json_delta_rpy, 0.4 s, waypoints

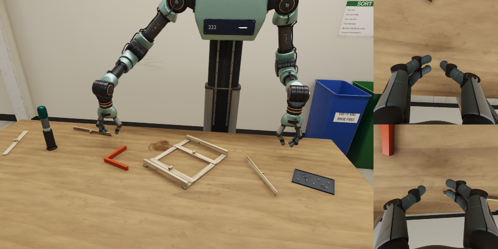R 301 -548 64, -17 -6 -98, 5 -100 5, 40, tips 0 -29 145, 12 28 147, -12 28 147. L 304 298 69, -1 1 -100, 0 -100 -1, 16, tips 0 17 146, 12 -16 146, -12 -16 146. Base. Camera 1302 -45 605, -90 -11 -43, -13 99 1

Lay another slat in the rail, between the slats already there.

{"right": {"position": {"x": -42.5, "y": -75.0, "z": -0.7}, "rotation": {"roll": -7.8, "pitch": -3.0, "yaw": -37.9}, "thumb": {"thumb_x": 0.0, "thumb_y": -0.5, "thumb_z": -0.2}, "index": {"index_x": 0.0, "index_y": 0.1, "index_z": -0.1}, "middle": {"middle_x": 0.0, "middle_y": 0.1, "middle_z": -0.1}}, "left": {"position": {"x": 0.0, "y": 0.2, "z": -0.1}, "thumb": {"thumb_x": 0.0, "thumb_y": 0.7, "thumb_z": 0.1}, "index": {"index_x": 0.0, "index_y": -0.1, "index_z": -0.1}, "middle": {"middle_x": 0.0, "middle_y": -0.1, "middle_z": 0.0}}, "base": {"forward": 0.1, "left": -0.2, "turn_left": 0.0}}
